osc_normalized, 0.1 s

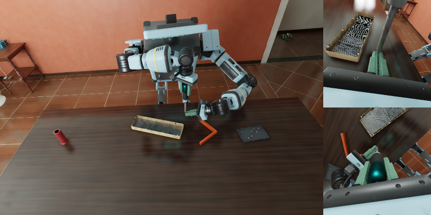R 461 57 243, 0 0 -100, -63 -77 0, 34. L 464 71 73, -25 -87 -43, -96 27 0, 2. Base. Camera 1240 -22 887, -72 -5 -69, 0 100 -8

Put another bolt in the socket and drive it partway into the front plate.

[-0.003, 0.002, -0.001, 0.001, -0.001, 0.039, 0.64, 0.000, 0.000, 0.000, 0.000, 0.000, 0.000, 1.00, 0.000, 0.000, 0.000]
